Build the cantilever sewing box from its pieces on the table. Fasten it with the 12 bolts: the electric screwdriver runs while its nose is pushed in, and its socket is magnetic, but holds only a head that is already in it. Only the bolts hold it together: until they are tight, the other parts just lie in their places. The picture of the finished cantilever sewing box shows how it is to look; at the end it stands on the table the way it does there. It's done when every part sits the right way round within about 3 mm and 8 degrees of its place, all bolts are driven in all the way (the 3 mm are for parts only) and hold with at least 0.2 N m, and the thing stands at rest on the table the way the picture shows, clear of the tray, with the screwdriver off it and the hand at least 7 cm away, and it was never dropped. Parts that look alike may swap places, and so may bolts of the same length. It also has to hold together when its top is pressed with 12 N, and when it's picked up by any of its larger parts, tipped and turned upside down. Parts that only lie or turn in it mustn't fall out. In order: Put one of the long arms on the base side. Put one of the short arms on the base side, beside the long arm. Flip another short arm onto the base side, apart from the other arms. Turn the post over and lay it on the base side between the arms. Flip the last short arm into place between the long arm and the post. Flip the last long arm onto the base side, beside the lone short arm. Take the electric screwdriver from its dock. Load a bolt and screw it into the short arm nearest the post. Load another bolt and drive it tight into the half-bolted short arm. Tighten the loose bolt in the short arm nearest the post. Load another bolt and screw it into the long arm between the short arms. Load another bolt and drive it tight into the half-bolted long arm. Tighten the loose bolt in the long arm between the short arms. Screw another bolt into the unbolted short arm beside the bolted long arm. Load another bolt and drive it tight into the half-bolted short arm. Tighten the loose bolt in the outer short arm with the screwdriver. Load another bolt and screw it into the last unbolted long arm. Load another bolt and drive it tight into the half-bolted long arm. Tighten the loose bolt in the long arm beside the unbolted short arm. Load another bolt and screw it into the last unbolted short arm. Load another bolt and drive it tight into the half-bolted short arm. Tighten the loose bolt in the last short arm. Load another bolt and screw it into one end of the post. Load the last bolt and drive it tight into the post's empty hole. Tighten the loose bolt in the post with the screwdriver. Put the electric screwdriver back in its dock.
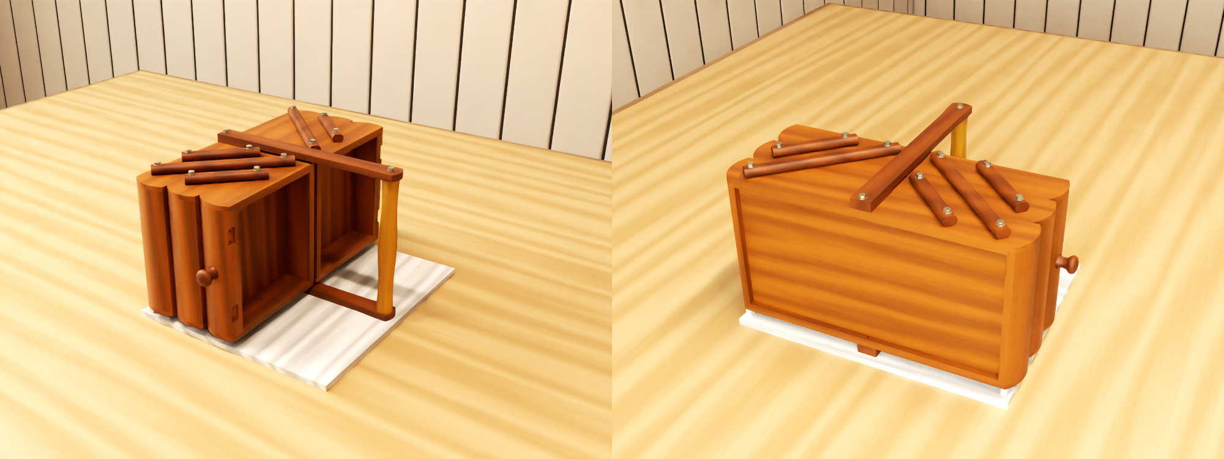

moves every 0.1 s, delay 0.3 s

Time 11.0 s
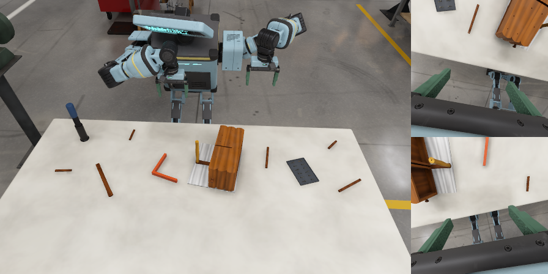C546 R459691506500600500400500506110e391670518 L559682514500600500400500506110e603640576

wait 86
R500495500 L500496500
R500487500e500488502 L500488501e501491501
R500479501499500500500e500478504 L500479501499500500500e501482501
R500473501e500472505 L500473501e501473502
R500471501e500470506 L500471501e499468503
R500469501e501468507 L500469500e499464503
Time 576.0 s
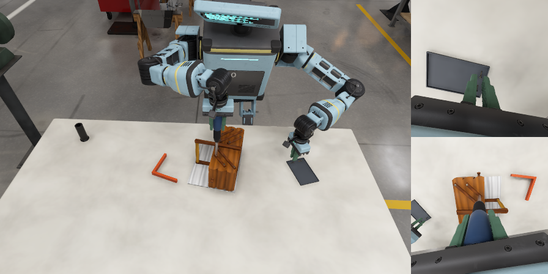C546 R507686445500600499400500505034e443645486 L602754464500600500473500596011e663689510

hold
hold
hold
hold
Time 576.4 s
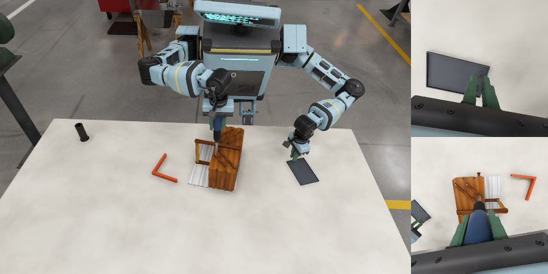C546 R507686445500600499400500505034e443645486 L602754464500600500473500596011e663689510

R501500500
hold
R502500500
hold
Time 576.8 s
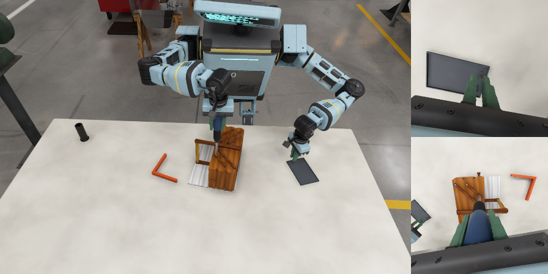C546 R507686445500600499400500505034e443645486 L602754464500600500473500596011e663689510

R500500501
R499500501
R498499501
hold
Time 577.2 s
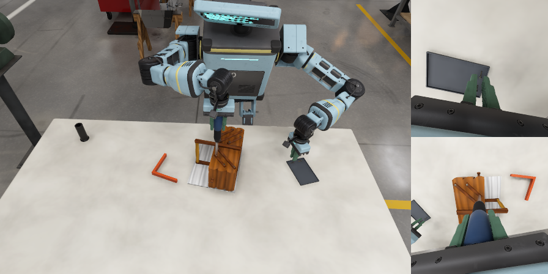C546 R508686445499600499400499505034e444645486 L602754464500600500473500596011e663689510

R499500499
R500500499
R501500499
hold
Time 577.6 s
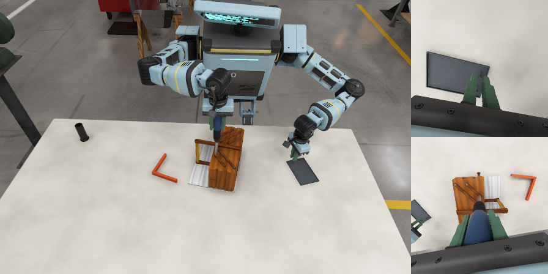C546 R507686445500600499400500505034e443645486 L602754464500600500473500596011e663689510

R500500500
hold
hold
hold
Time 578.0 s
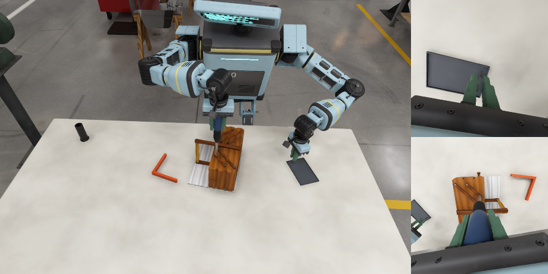C546 R507686445500600500400500505034e443645486 L602754464500600500473500596011e663689510

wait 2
Re507536493
hold
R500502500
R502500501
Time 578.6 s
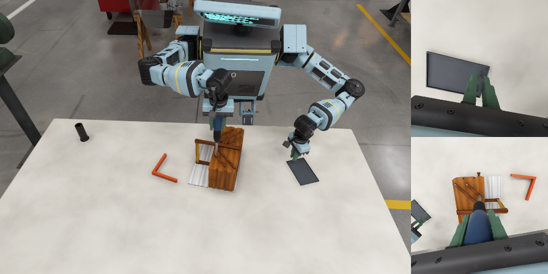C546 R507685445500600499400500505034e443645486 L602754464500600500473500596011e663689510

hold
R502499501
R500500500
R499500500
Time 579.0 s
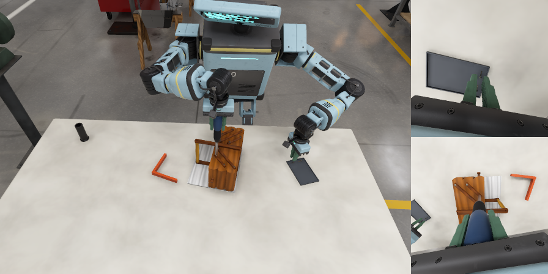C546 R507685445500600499400500505034e445654484 L602754464500600500473500596011e663689510

R498499500
R498500500
hold
R501500500
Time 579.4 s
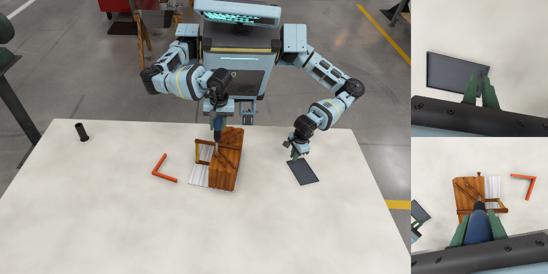C546 R507685445500600499400500505034e445654484 L602754464500600500473500596011e663689510

hold
R502499499
R501500500
hold
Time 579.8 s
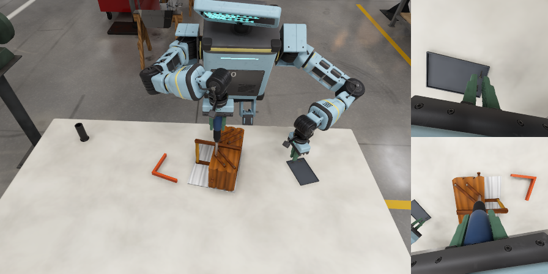C546 R507686445500600499400500505034e445655484 L602754464500600500473500596011e663689510

hold
hold
hold
hold
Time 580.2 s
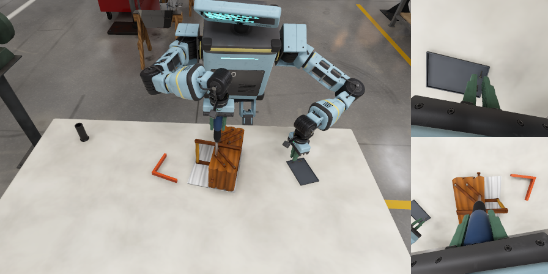C546 R507686445500600499400500505034e445654484 L602754464500600500473500596011e663689510

Re508528495
hold
R498502500 L500500500
R498498501
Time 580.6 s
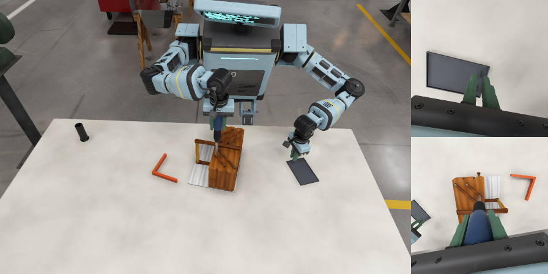C546 R507685445500600499400500505034e445654484 L602754464500600500473500596011e663689510

R498500501
R498500501
R499500500
R500500499
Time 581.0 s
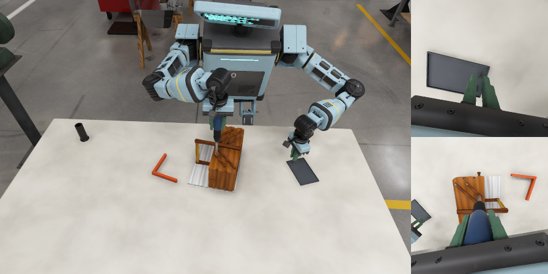C546 R507685445500600499400501505034e447661483 L602754464500600500473500596011e663689510

R500500498
R500500498
R501499500
R501499501
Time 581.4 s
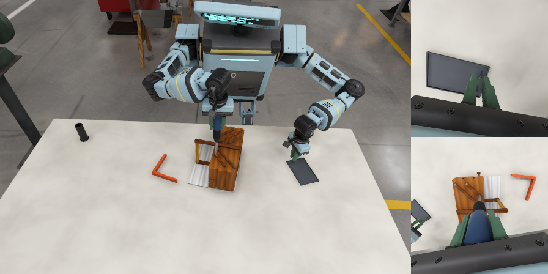C546 R507685445501600500400501505034e447661483 L602754464500600500473500596011e663689510

R501499502
R501500502
R500500501
R499500500
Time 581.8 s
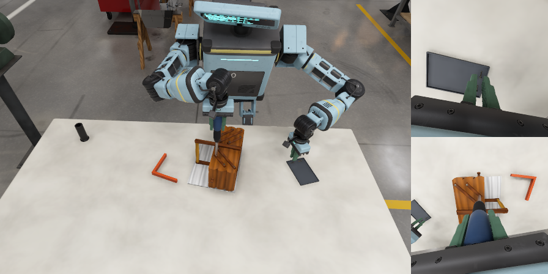C546 R507685445500600499400500505034e447661483 L602754464500600500473500596011e663689510

hold
hold
R500501500
hold
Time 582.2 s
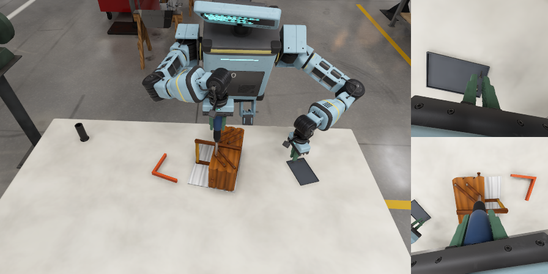C546 R507685445500600499400500505034e447661483 L602754464500600500473500596011e663689510

Re503506500
hold
hold
hold
hold
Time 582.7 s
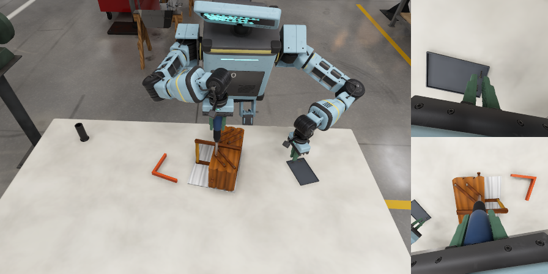C546 R507685445500600499400500505034e447662483 L602754464500600500473500596011e663689510

hold
hold
hold
hold
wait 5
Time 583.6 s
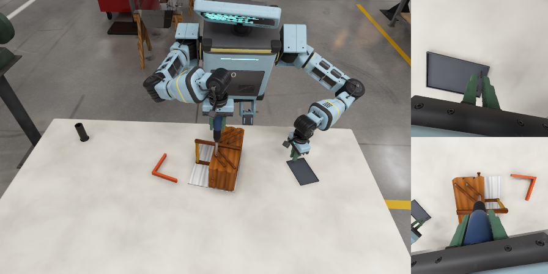C546 R507686445500600499400500505034e448663483 L602754464500600500473500596011e663689510

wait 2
L501503501
R500502500e498497500 L503509503500499500500
R500503500 L504514504
R500504500e497495501 L503514504500498500500
L502512502
R500504500e497494501 L501511501500499500500
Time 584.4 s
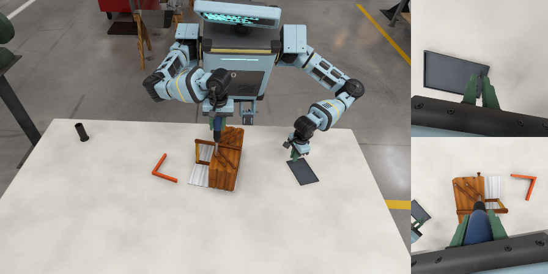C546 R507686445500600499400500505034e447662483 L603756465500600500472500596011e663690511

Re496493501 L500510501500499500500
L500508501
Re497495501 L500506499
Re497493502 L501503496
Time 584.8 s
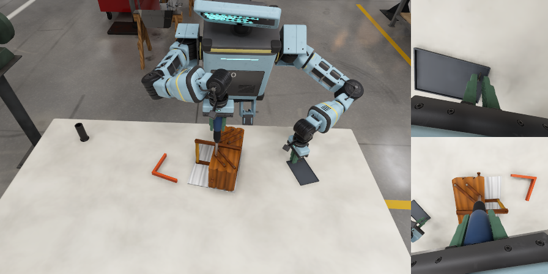C546 R507686445500600499400500505034e446660483 L604761466500600500470500595011e663691512

L502501494
R500503500e498494501 L502500494
hold
Re498493501
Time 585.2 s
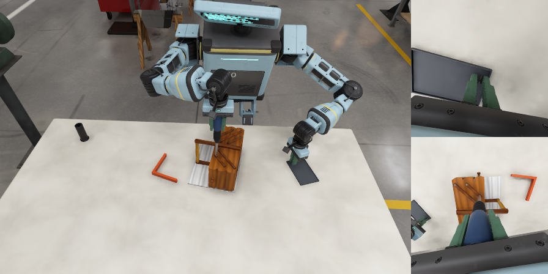C546 R507686445500600499400500505034e445657484 L604763465500600500469500595011e663692512

L498501500
Re498493502 L494501501
L492501501
R499503500e498493502 L496502499
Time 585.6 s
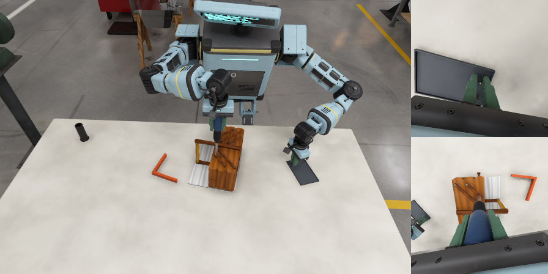C546 R507686445500600499400500505034e444654484 L604763464500600500470500595011e663692511

L499504500
Re498493501
L500501500
R500503500 L500500499
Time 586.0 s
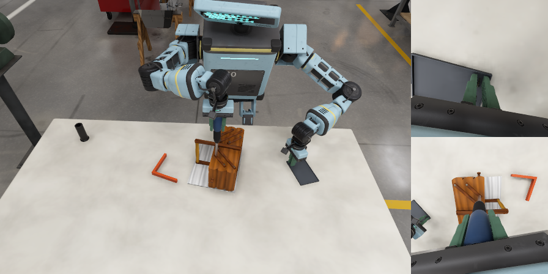C546 R507687445500600499400500505034e443651485 L602764464500600500469500595011e661693510

hold
hold
hold
hold
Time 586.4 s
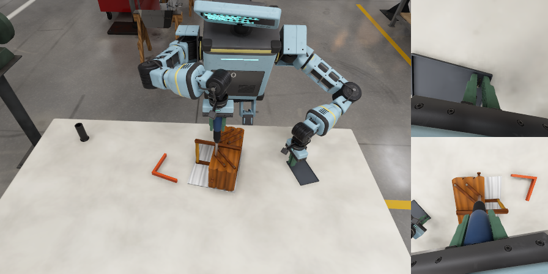C546 R507687445500600499400500505034e443649485 L602764464500600500469500595011e661694510

hold
hold
hold
hold
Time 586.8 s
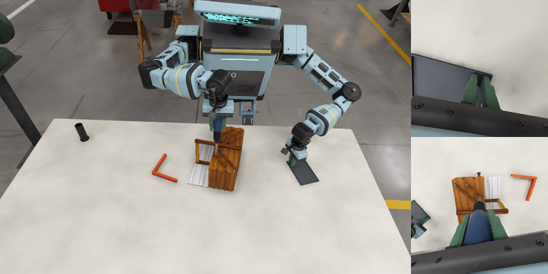C546 R507687445500600499400500505034e443649485 L602765464500600500470500595011e661694510

hold
hold
hold
L501500500
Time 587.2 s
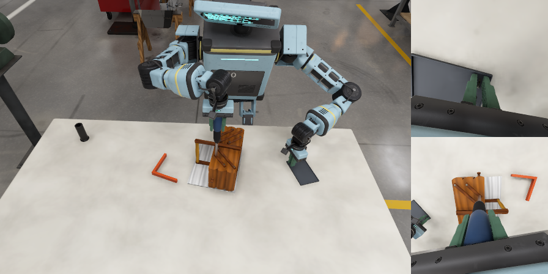C546 R507687445500600499400500505034e443649485 L602765464500600500470500595011e661694510

R500503500 L502501500
hold
L500502500
L500501500500500500489
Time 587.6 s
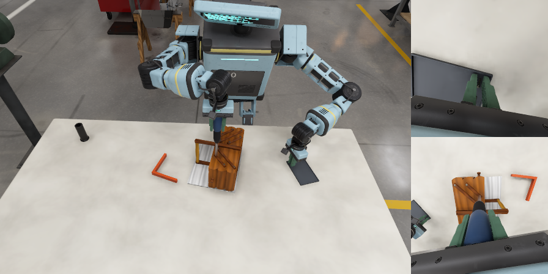C546 R507687445500600499400500505034e443649485 L602765464500600500470500595011e661694510

hold
R500503500
hold
hold
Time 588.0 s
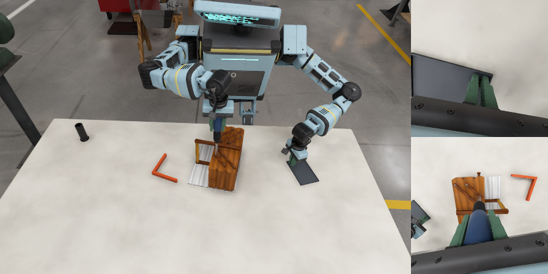C546 R507687445500600499400500505034e443649485 L602765464500600500470500595002e662694511

hold
hold
hold
hold
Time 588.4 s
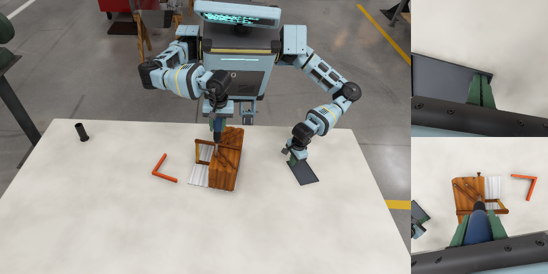C546 R507687445500600499400500505034e443649485 L602765464500600500469500595002e662694511

hold
R500503500 L500500500
L500498500
L500494500
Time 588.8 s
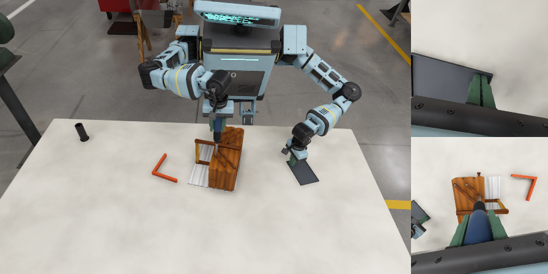C546 R507687445500600499400500505034e443649485 L602765464500600500469500595002e662694511

L500489500
L500488500
L500493500
R500503500
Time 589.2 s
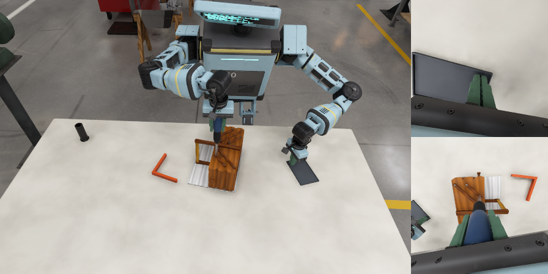C546 R507687445500600499400500505034e443649485 L602763464500600500470500595002e662693511

L500500499
hold
hold
hold
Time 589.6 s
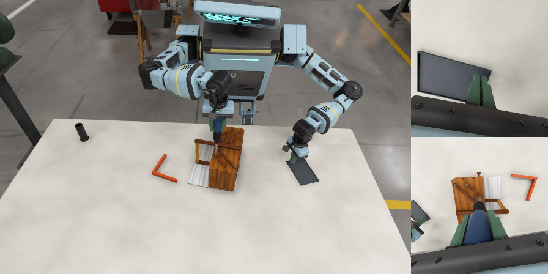C546 R507688445500600499400500505034e443650485 L602761464500600500470500595002e662692511

L500500500
R500503500
hold
hold
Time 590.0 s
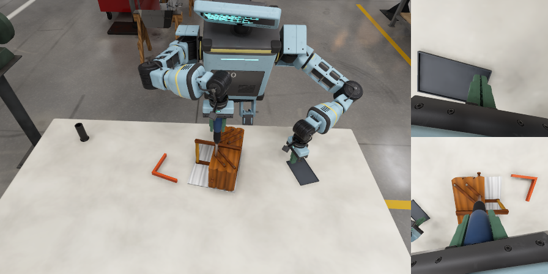C546 R507688445500600499400500505034e443650485 L602761464500600500469500595002e662692511

hold
hold
R499503500
hold
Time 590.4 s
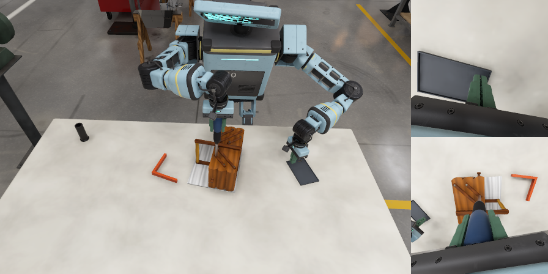C546 R507688445500600499400500505034e443650485 L602760464500600500470500595002e662692511

R500504500
hold
hold
hold
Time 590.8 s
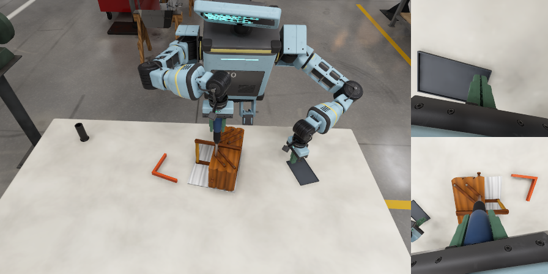C546 R507688445500600499400500505034e443650485 L602760464500600500469500595002e662692511

hold
hold
hold
hold
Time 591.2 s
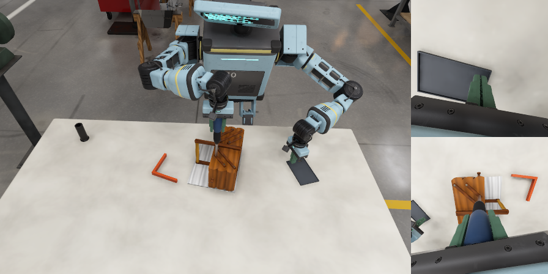C546 R507688445500600499400500505034e443650485 L602760464500600500469500595002e662692511

hold
hold
hold
hold
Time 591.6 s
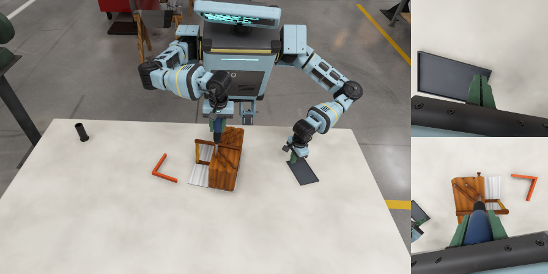C546 R507688445500600499400500505034e443650485 L602760464500600500469500595002e662692511

hold
hold
hold
R499502500
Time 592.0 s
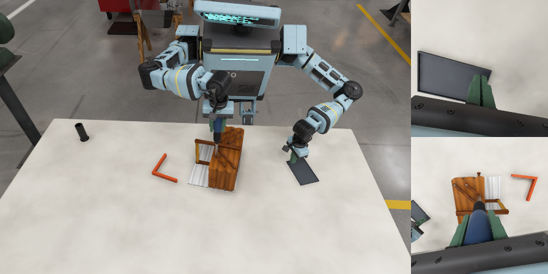C546 R507688445500600499400500505034e443650485 L602760464500600500469500595002e662692511

R499499500
R500496500
R500492500
R502488497e505490500
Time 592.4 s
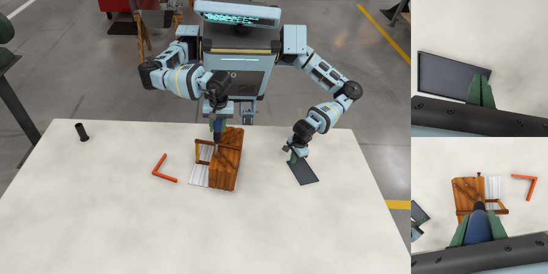C546 R507688445500600499400500505034e443650485 L602761464500600500469500595002e662692511

R506485490
R510490484
R512495479
R513497479
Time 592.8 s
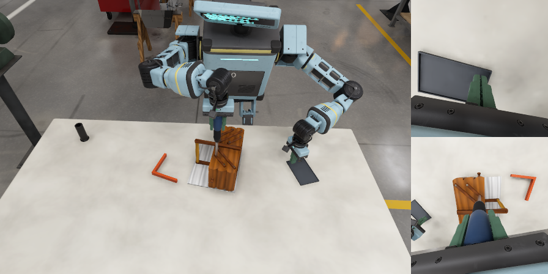C546 R508684444500600500400500505034e444648485 L602760464500600500469500595002e662692511

R511499482
R508502486
R505505490
R504506495
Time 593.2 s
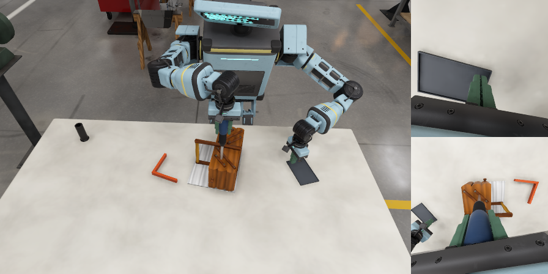C546 R513682436500600500400500505034e453646483 L602761464500600500469500595002e662692511

hold
hold
R500499500
hold
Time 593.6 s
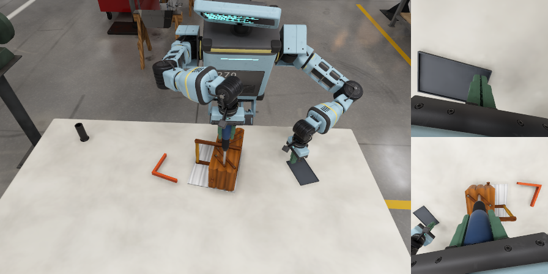C546 R515684432500600500400500505034e458646482 L602760464500600500470500595002e662692511

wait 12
R500500501
R500501501
R500502501
hold
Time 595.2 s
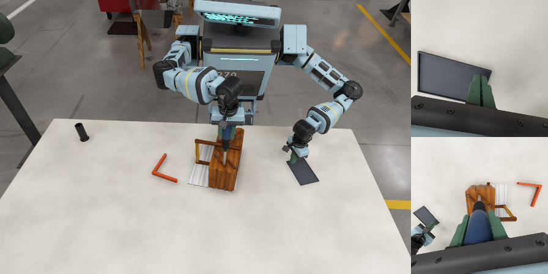C546 R515684432500600499400500505034e458647481 L602761464500600500469500595002e662692511

R500501500
R500501500
R500502501
R500499500
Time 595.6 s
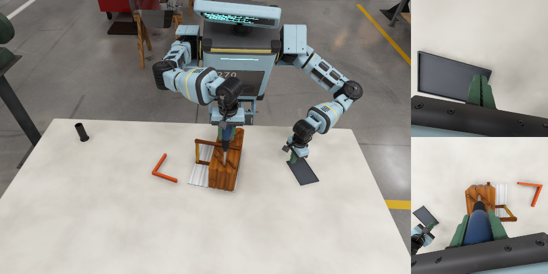C546 R515685432500600499400500505034e458647481 L602761464500600500469500595002e662692511

R500499500
hold
hold
hold
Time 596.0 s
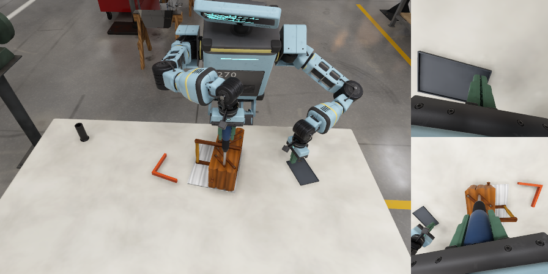C546 R515686432500600499400500505034e458647481 L602760464500600500469500595002e662692511

hold
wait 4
R500501500
R500502500
R500504500
